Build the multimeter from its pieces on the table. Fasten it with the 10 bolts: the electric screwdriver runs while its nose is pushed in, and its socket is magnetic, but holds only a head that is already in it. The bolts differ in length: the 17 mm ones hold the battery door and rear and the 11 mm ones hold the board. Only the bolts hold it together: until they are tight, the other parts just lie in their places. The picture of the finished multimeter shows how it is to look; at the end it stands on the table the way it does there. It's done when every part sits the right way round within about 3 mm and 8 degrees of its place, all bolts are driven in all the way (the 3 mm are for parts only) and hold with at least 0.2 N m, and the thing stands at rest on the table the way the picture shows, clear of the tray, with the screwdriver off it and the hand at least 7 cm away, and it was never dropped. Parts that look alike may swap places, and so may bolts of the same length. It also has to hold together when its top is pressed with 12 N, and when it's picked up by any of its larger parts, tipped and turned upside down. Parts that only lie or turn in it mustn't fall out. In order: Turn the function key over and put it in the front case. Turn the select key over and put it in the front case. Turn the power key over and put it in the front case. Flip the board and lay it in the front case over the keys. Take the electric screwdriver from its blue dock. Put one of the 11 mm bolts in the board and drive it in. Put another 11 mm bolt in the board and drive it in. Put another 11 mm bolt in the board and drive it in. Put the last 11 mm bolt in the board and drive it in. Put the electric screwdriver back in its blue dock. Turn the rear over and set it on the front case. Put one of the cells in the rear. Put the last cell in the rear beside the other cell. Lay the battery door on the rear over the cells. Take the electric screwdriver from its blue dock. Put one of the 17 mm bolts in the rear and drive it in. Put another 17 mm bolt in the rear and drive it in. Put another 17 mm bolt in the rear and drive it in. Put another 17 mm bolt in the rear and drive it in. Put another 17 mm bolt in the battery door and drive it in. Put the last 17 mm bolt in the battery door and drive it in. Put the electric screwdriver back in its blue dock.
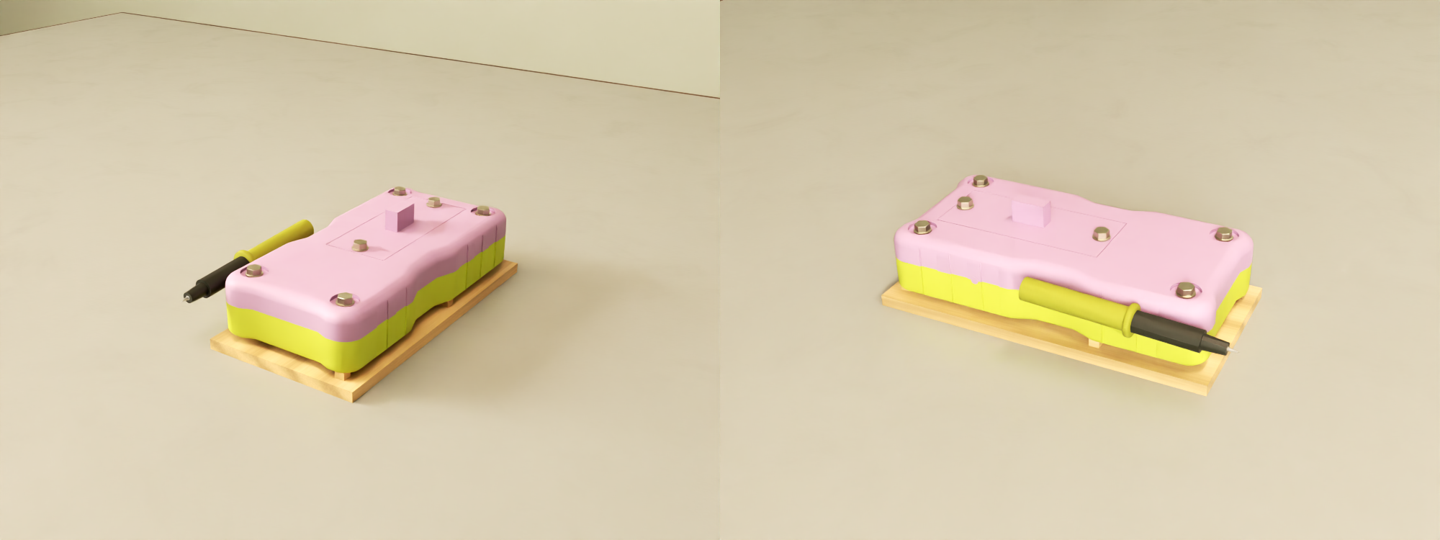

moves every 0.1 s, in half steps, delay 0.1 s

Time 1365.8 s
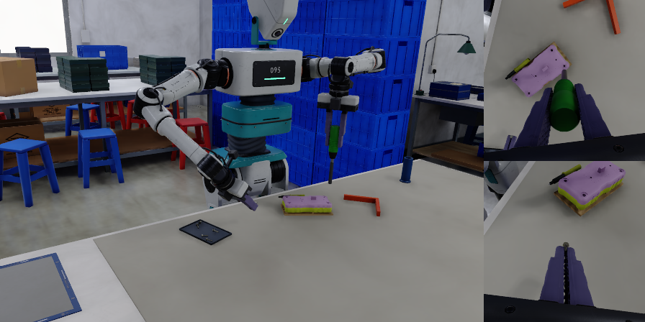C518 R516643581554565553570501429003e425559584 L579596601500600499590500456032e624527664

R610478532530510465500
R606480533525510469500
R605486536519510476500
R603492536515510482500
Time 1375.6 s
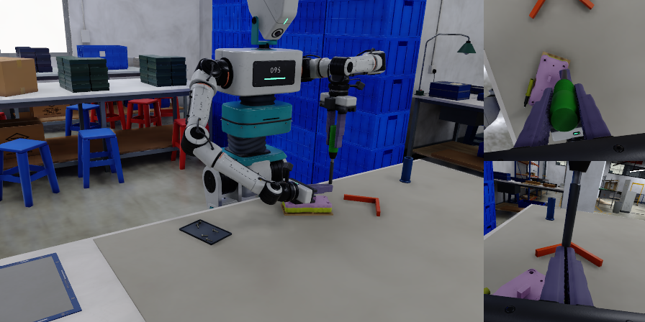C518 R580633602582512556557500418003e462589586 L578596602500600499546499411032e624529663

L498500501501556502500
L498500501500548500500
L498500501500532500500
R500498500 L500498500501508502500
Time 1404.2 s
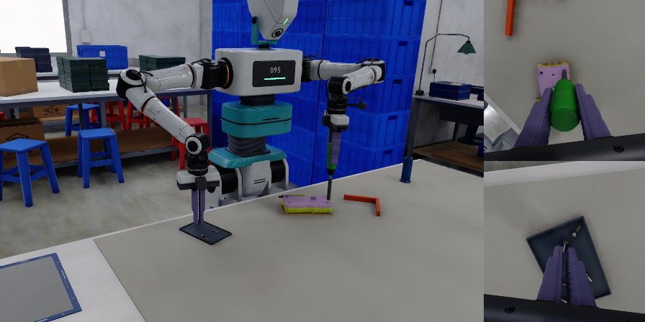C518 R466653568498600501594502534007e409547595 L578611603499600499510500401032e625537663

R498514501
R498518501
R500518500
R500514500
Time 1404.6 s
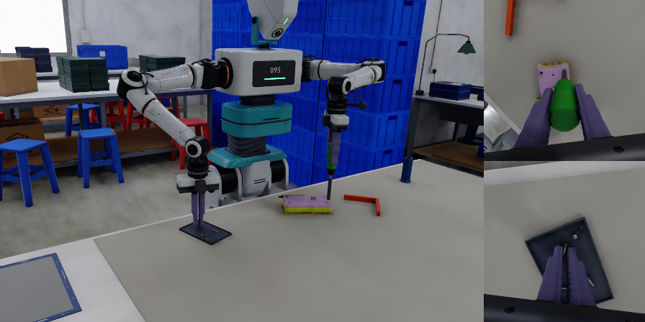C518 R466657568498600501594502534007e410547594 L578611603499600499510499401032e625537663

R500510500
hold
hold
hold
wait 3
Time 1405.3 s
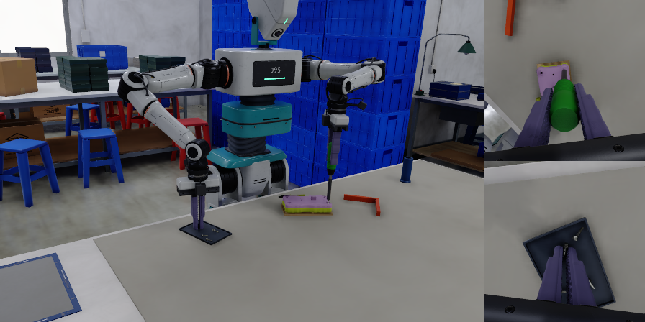C518 R466658568498600501594502534007e411548593 L578611603499600499510500401032e625537663

R500500500500500500497
hold
hold
R500500500500500500504
R500500500500500500504
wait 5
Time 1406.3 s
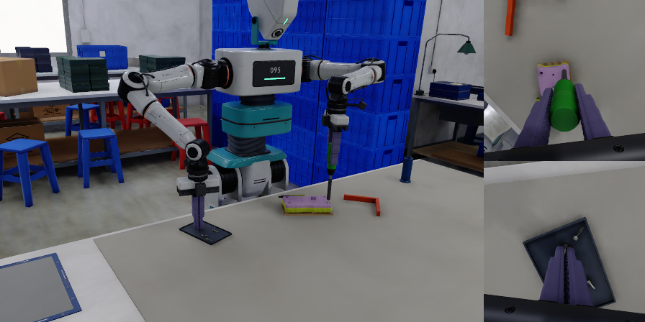C518 R466658568498600501594502534003e411548593 L578611603499600499510500401032e625537663

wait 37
R500496500
R500484500
R508474504503504501500
R524468512508512504500
R547470523515520505500e530498472
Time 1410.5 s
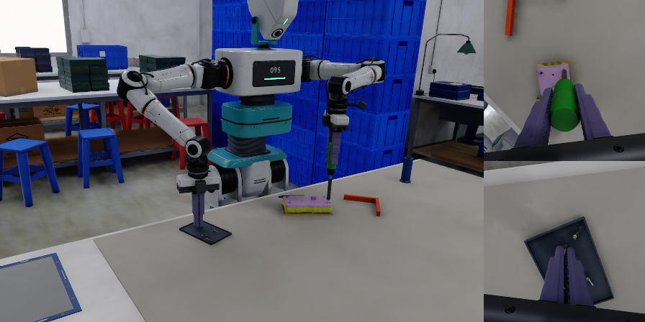C518 R467655568498600501595502532003e410547594 L578611603499600499510500401032e625537663

R570480538526532505500
R586486547532540505500
R592490551533542503500
R593488551532542499500
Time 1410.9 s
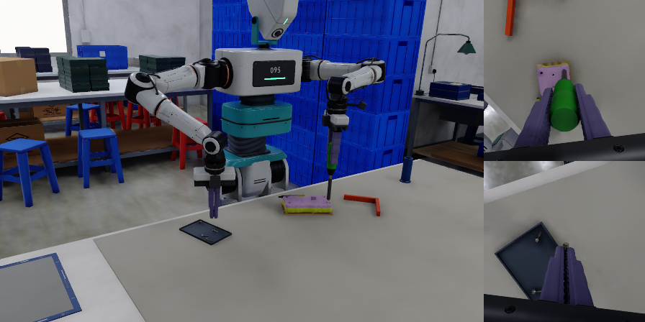C518 R481650575496598519599502511003e420548585 L578611603499600499510499401032e625537663

R594488552533542496500e553512472
R596486552532542494500
R598486547531542491500
R600486546530542489500
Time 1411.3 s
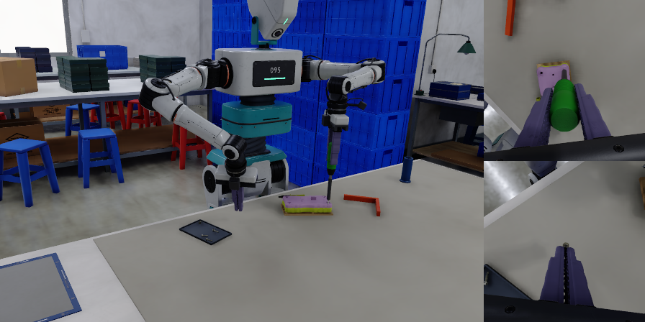C518 R503647586507590542598502479003e433552578 L578611603499600499510500401032e624537663

R602484545529542487500
R603484543528542483500
R603484541527544481500e511524502
R603484541527544479500
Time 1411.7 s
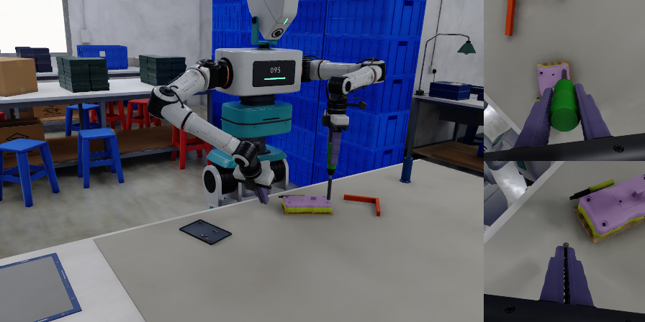C518 R526643595531577555586502449003e439558576 L578611603499600499510500401032e625537663

R603484541523542476500
R595488537521540475500
R579494528516536479500
R556504520511526483500
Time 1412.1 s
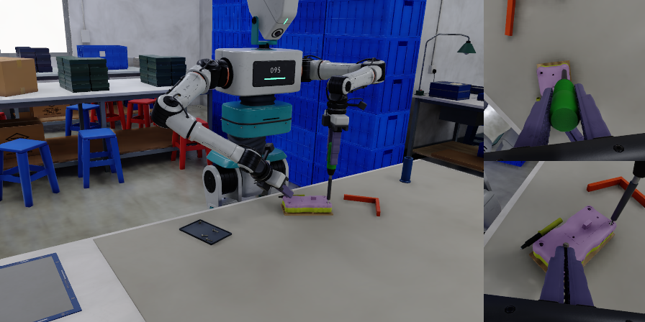C518 R548640603559560554566501425003e441565578 L578611603499600499510499401032e625537663

R528518511505512490500
R507526502500504496500
R500522500
R500518500
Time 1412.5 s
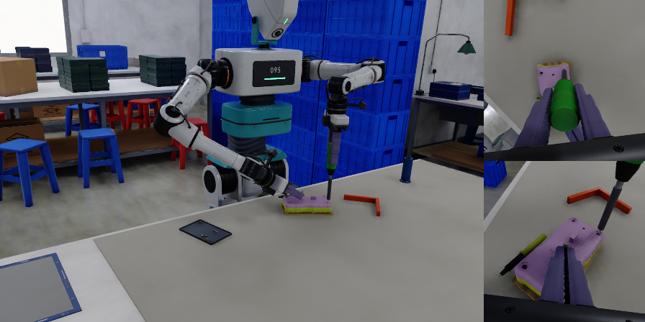C518 R555643605570552549557501418003e442572580 L578611603499600499510499401032e625537663

R499512503
R498508501
R498508501
hold
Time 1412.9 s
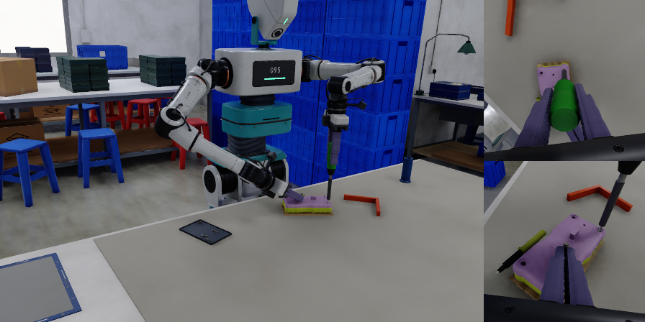C518 R556645605571551549557500418003e442574581 L578611603499600499510499401032e625537663

hold
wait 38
L500502500
L500506500
L500510500
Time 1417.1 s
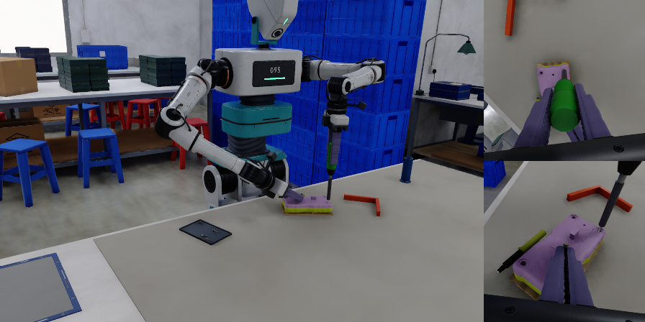C518 R556645605571551549557500418003e442574581 L578612603499600499510499401032e625537663

L500512500
L500512500
L500514500
L500514500
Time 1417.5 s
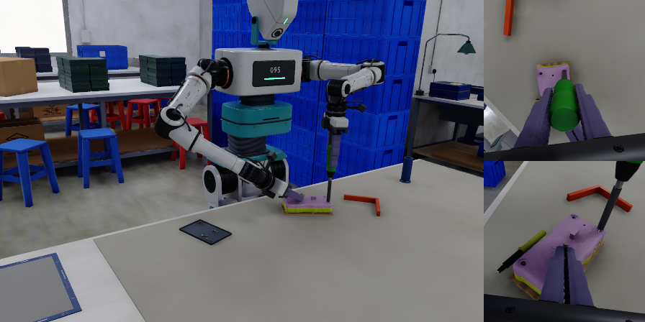C518 R556645605571551549557500418003e442574581 L577614603499600499510499401032e624538662

hold
L500510500
L500512500499500503500
hold
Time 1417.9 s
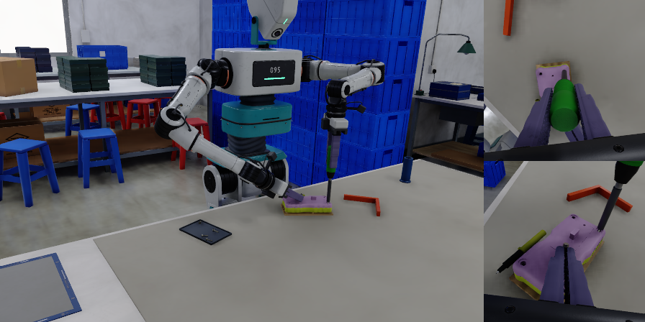C518 R556645605571551549557500418003e442574581 L577615603499600499510499401032e624539662

hold
hold
hold
L500510500
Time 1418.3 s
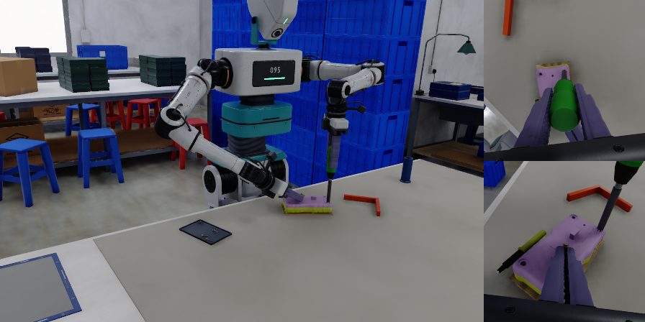C518 R556645605571551549557500418003e442574581 L578615603499600499510499401032e625539662

L500512500e503524503
Re505494496
hold
hold
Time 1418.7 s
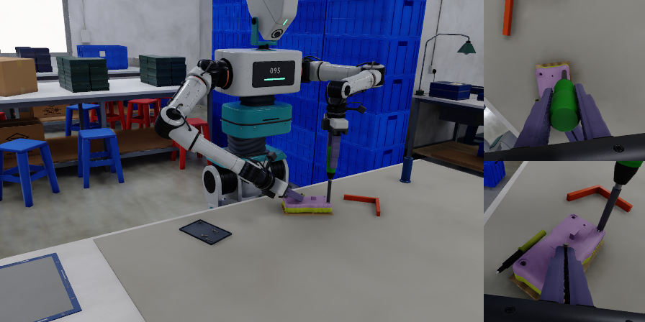C518 R556645605571551549557500418003e442574580 L578615603499600499510499401032e625541663

hold
hold
L500512500
hold
